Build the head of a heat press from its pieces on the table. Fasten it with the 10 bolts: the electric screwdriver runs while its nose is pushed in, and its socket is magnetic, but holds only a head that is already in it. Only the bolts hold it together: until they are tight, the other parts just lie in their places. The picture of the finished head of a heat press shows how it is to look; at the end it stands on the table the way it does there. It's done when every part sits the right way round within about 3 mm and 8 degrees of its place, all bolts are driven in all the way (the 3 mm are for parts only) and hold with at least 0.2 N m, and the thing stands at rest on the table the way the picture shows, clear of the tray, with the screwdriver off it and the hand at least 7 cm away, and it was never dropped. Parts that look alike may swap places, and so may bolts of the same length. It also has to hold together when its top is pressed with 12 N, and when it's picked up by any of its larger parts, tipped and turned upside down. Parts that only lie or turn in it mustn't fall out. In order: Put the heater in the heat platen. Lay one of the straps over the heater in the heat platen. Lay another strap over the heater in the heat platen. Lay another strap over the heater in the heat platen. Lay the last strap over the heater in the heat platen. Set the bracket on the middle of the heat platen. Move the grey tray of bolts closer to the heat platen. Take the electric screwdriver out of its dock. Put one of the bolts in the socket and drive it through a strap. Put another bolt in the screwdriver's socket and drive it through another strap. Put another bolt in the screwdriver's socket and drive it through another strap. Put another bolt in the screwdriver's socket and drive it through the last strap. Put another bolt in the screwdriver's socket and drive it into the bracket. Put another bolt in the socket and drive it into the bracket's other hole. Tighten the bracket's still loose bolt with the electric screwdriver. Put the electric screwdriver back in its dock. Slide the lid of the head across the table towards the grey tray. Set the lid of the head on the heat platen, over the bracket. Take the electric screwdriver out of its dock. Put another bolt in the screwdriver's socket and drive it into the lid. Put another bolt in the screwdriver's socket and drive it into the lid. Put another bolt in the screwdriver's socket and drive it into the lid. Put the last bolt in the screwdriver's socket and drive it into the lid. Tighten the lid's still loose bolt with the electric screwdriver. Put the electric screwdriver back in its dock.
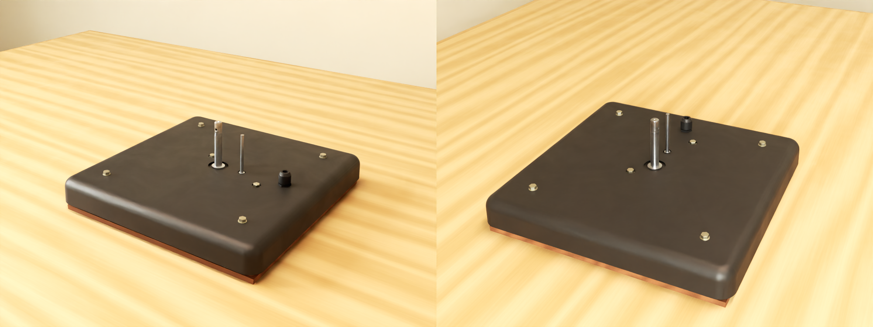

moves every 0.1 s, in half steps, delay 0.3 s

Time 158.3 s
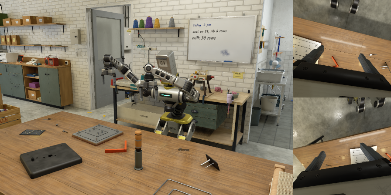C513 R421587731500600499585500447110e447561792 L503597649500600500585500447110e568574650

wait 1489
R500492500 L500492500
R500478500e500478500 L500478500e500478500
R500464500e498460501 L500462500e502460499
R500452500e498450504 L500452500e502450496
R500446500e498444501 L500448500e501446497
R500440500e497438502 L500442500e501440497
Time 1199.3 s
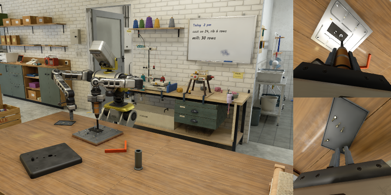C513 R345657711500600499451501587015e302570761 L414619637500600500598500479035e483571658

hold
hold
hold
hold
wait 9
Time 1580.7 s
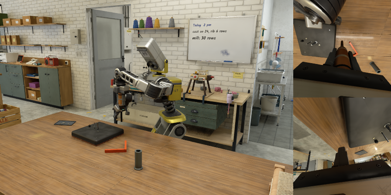C513 R438639676451579536439499421000e443577724 L457601627500600500573500431035e506566581

R496500528500508500500 L483498525499508502500 B500500436
R500500524500506500500e496494517 L487498522500506500500 B500500431
R500500522500506500500 L490498520500506500500 B500500427
R500500516 L493498517 B500500424
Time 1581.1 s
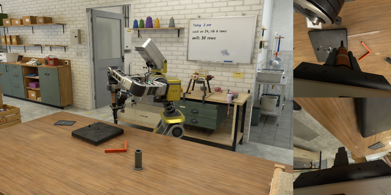C513 R433639699461579546423498437000e445577742 L441601647500600500555500416035e482566591

R501500512500504500500 L497498512500502500500 B500500423
R502500505 B500500425
B500500428
R500500494502498501500 L502498494 B500500432
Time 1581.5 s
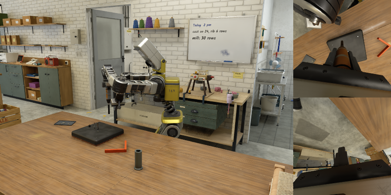C513 R435639726474580555409498459000e455576765 L428601674500600500531500405035e454565609

R496498491 L500498490502498500500 B500500437
R494498487500496500500 L501496484502496500500 B500500444
R492500483500494500500 L502496480500494500500 B500500453
R490500479500492500500 L502498474500494500500 B500500463
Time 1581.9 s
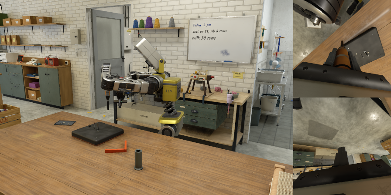C513 R442639748487579560402498481000e470576781 L424601699500600500508500400035e434565630

R487500475500492500500 L499498468500492500500 B500500473
R486500472500492500500 L498498466500490500500 B500500483
R486500472500492500500 L500498466500490500500
R486500474500492500500 L499498466500492500500 B505500499
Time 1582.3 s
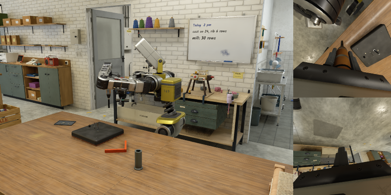C513 R447639758494579561400498492000e480576787 L423601711500600500497500400035e425565641

R490500480500492500500 L500498474500494500500 B514500498
R494502492 L498500490 B523500496
L498500502 B531500495
R500500502 B539500494
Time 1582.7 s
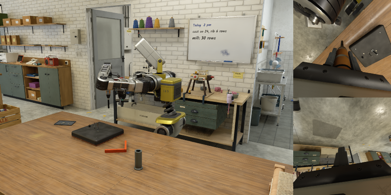C513 R445639755492579561401498489000e480577784 L423601707500600501501501400035e425567638

R500500504 L500498504 B547499492
R500500506500502500500 L498498506500502500500 B553499491
L498498506 B558500491
B562500490
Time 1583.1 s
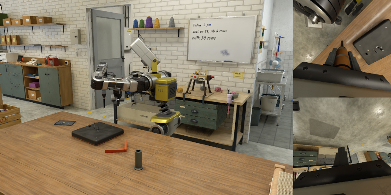C513 R434639762492579561401498489000e470577790 L412601714500600500501500400035e413567645

B565499490
R502502502 L500498504 B567499489
R502500502 B568499489
R500500502500502500500 B567500489
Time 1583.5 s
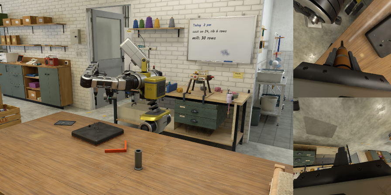C513 R414639779494579561400498492000e451577807 L390601732500600500497500400035e390567663

B566500490
B563499490
B559499490
L502498500 B554499491
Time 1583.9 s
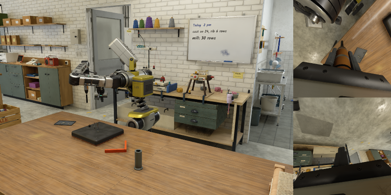C513 R391639800496579561400498496000e429577826 L366601754500600500494500400035e363567685

R500498496500498500500 L502498496 B549500492
B542500494
R499500496 L501498496 B534500495
R499500496 L501496494500498500500 B526500496
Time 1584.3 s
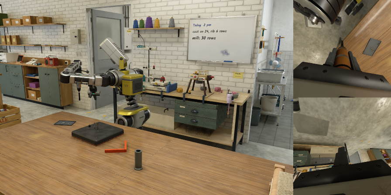C513 R371639819499579561400498500000e410577843 L345601773500600500491500400035e340567704

R499498496500498500500 L501496494 B518500497
R499498496 B509500498
R499498496 L501498496 B502500501
R497498492500498500500 L503496490500498502500 B499500506
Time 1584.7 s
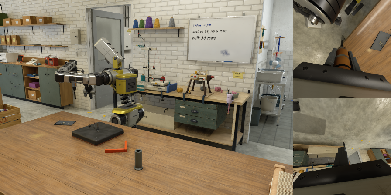C513 R359639829499579561400499500000e399577853 L332601784500600500490500401035e326567715

R492500489500496500500 L500498484500496500500 B500500513
R490502487500496500500e494494485 L498498482500494500500 B502500520
R490500485500494500500 L498498480500494500500 B502500526
R492500483500494500500 L500498480500496500500 B502500531
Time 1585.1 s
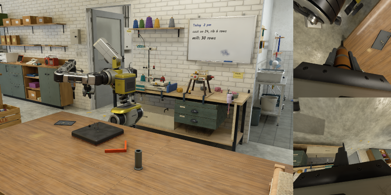C513 R357639829498579561400499498000e397577854 L331601784500600500491500400035e325567715

R492500483500494500500 L500498478500496500500 B503500537
R491500485 L501498480500494500500 B503500543
R492500484500496502500 L501498480500494500500 B503500548
R494498484500494502500 L504496482500496500500 B503500553
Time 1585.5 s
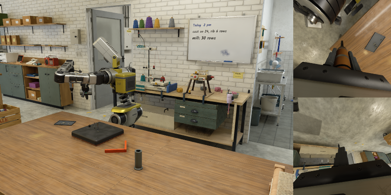C513 R351639821492579560401499489000e389576847 L330601773500600500501500400035e332566702

R495498484500494500500 L503498482500496500500 B504500558
R495500484500496500500 L503498484500496500500 B504500562
R498500486500496500500 L504498484500496500500 B504500566
R498500487500496500500 L507498485500496500500 B504501570
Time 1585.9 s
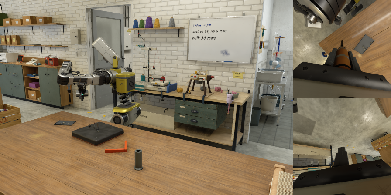C513 R342639803480579557405498469000e377577837 L331601752500600500521500402035e345567684

R499500487500496500500 L505498487500496500500 B505501574
R500500487500496500500 L505498489500496500500 B505500576
R501500492 L505498491 B505500578
R502500495500498500500 L505496493498498499500 B504500580
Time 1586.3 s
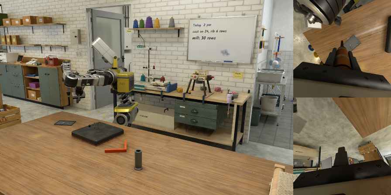C513 R337639780467579551415499447000e365577821 L338601727500600500543500410035e366568665

R502500492 L505498494 B505501582
R501500494500498500500 L505498496500498500500 B505501583
L502498497 B505500583
B505500583
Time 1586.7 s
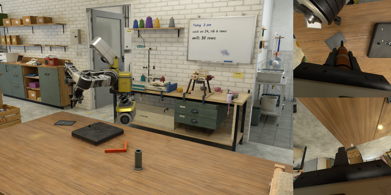C513 R336639757456579542429499429000e354577801 L349601706500600500563500422035e395568650

B505500582
B505501581
L498498501 B505501579
R500500503 L497498502 B505500577
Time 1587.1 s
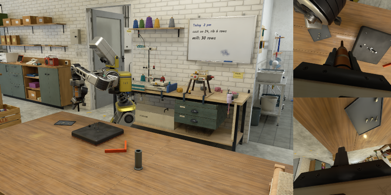C513 R344639728446579528453499411000e349577778 L371601683500600500583500445035e427568644

R496500505 L493498504500502500500 B504500575
R494498506498502501500 L493498504 B504500573
R496498504 L492498502500502500500 B504500569
R494500507500504500500 L490498502500502500500 B504500565
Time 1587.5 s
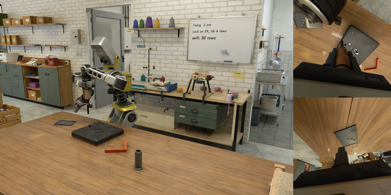C513 R356639707441579514477499403000e348577757 L393601670500600500594500467035e457568646

R490500508 L488498502500504500500 B504501561
R490500507500504500500 L488498502500504500500 B504500556
R489500507500504500500 L486498502500504500500 B503500551
R488500511500504500500 L482496504500504500500 B502500546
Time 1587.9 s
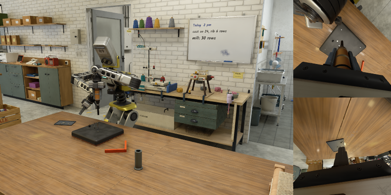C513 R369639693439579501496498400000e351577739 L413601664500600500599500486035e480568653

R488500510500504500500 L482498503500504500500 B502500541
R487500508500504500500 L482498501500504500500 B502500535
R485500508500504500500 L482498500500504500500 B502500529
R485500507500506500500e488494503 L482498500500506500500 B502500523
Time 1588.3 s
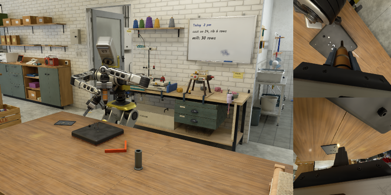C513 R379639684439579493510499400000e354577727 L426601662500600500600500499035e495568660

R482500507500506500500 L480498499500506500500 B501500517
R482500507500506500500 L478496499500506500500 B501500511
R482498509500506500500 L478496501498506500500
R484500511500504500500 L480498501500504500500
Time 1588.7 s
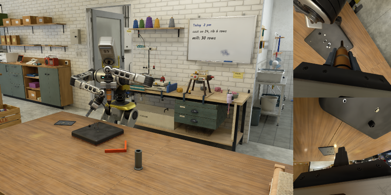C513 R384639681440579490515499401000e355577720 L432601661500600500600500505035e501568664

R486500508500504500500 L484500501500504500500
R492500504 L490498500
hold
hold
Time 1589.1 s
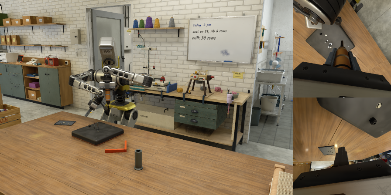C513 R381639682439579491513499401000e353576719 L429601661500600500600500503035e498567663

L500498500
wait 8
R500504500 L500502500
R500516500 L500514500e500516500
R500526500 L500524500
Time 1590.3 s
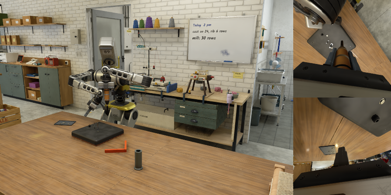C513 R380639682439579492512499401000e352577719 L428601661500600500600500501035e497567663

R500526500e500528500 L500524500e500528500
R500516500 L500512500
L500502500
hold
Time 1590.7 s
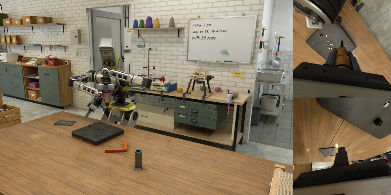C513 R380643682439579492512499401000e352580719 L428605661500600500600500501035e497570663

hold
hold
hold
hold
hold
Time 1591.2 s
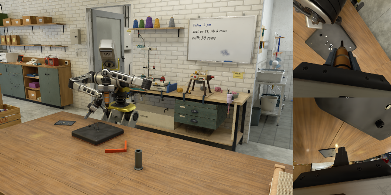C513 R380645682439579491512499401000e352582719 L428606661500600500600500501035e497572663

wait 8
E490503
E466510
E437518
E419524
E423523
E447516
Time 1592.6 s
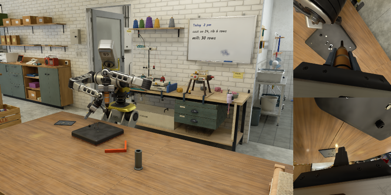C513 R380645682439579492512499401000e352582719 L428606661500600500600500501035e497572663

hold
hold
hold
hold
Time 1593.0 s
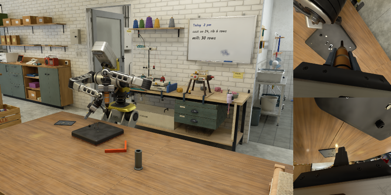C513 R380645682439579492512499401000e352582719 L428606661500600500600500501035e497572663

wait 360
R496500502 L496498502
R483502510501500493500 L485494505
R466504518502500486514e447488518 L467488509
R445508528502502477508 L442480514e444480484
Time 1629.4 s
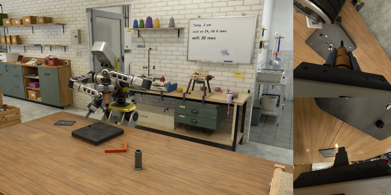C513 R380645682439579492512499401000e352582719 L428606661500600500600500501035e497572663

R430510535503502472504 L426476517e432464486
R422508541503502468500e388496572 L418474518
R421508543505502467504 L416474519
R422510545505502467500 L414474520e419458500
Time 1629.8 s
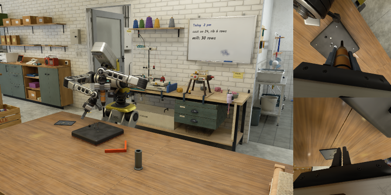C513 R371646687450586493511499401006e341581724 L419604663500600500600500501035e490570660

R422512545505502467500 L414472518
R422506545505504467500 L414466520
R424506544505504467500e441504607 L414468520
R429516537504502470500 L416470519e420474522
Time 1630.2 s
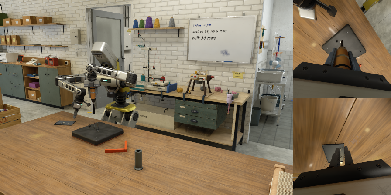C513 R353648697473596496510498401014e317581742 L400598667500600500600500502035e471561658

R443526529502500477505 L418472518
R468532517501500488500 L422474517
R489534505 L429480513
R500520500500500500497 L447484509
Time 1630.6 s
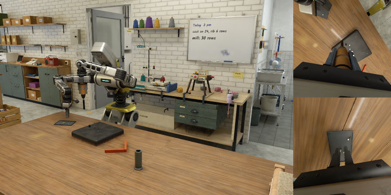C513 R337651705497600499508499400014e304583765 L381591671500600500600500501035e452555662

R500506500 L466488507
R500500500 L486492502
hold
L502498499
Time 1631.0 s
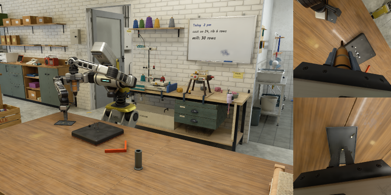C513 R335656707500600499508499400016e302586770 L367588674500600500600500502035e436553669

L500498500
hold
hold
hold
hold
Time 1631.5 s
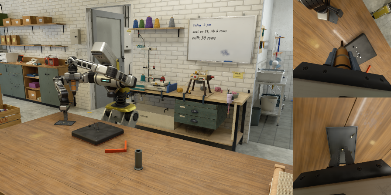C513 R334656707500600499508499400016e302586770 L365587674500600500600500501035e435552670

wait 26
R500500500500502500497
R500512500500506500507
R499526503500508500500
R499528503500508500500
R498522501
R500512500
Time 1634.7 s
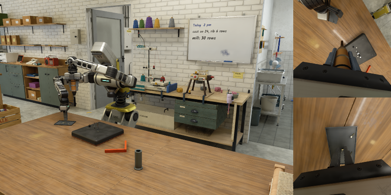C513 R334657707500600499506499400013e302586770 L365587674500600500600500501035e435552670

R500504500
hold
R500500500500500500487
hold
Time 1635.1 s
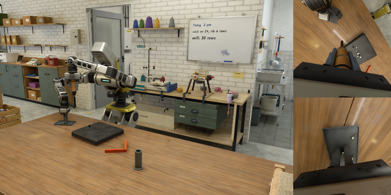C513 R334662707500600499502499400013e303589770 L365587674500600500600500501035e435552670

hold
hold
hold
hold
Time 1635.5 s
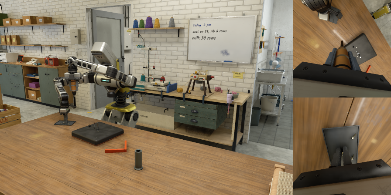C513 R334662707500600499502499400008e303589770 L365587674500600500600500501035e435552670

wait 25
R500496500
R503486501
R503482503
R508492503
R511506504
R508514503
R503516501500500500514
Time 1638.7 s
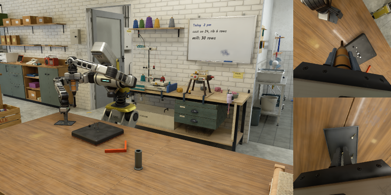C513 R335660707500600499502499400008e303588770 L365587674500600500600500501035e435552670

R500510500500500500507
hold
hold
hold
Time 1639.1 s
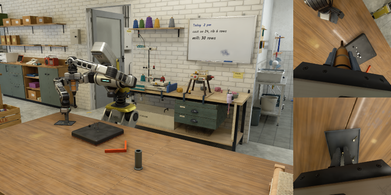C513 R336662708500600499502499400022e303589770 L365587674500600500600500501035e435552670

hold
R500494500
R499478503500502500500
R497468503500506500500
R492476502500518500500
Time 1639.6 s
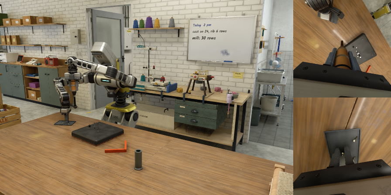C513 R336662708500600499502499400015e303589770 L365587674500600500600500501035e435552670

R487492501500530500500
R484498503500534500500
R485500505500532500500e497494508
R488500503500528500500
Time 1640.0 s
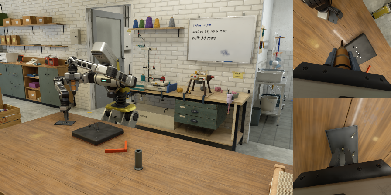C513 R335657708500600499492499400015e302587771 L365587674500600500600500501035e435552670

R492498502500520500500
R496500500
hold
R500500500
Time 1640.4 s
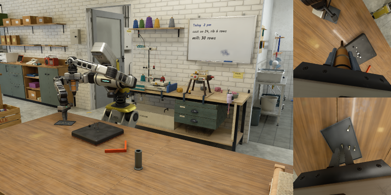C513 R332657709500600499470499405015e302587773 L365587674500600500600500501035e434553670

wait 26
R500502500500500500494
R500514500500498500500
R500526500500496500500
R500526500500496500500
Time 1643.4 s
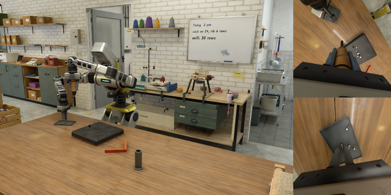C513 R331657709500600499468499405015e302587773 L365587674500600500600500501035e434553670

R500520500
R500510500
R500504500
R500504500500500500491
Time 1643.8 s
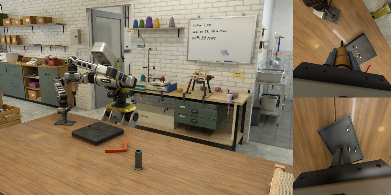C513 R331662709500600499470499405008e302589773 L365587674500600500600500501035e434553670

hold
hold
hold
hold
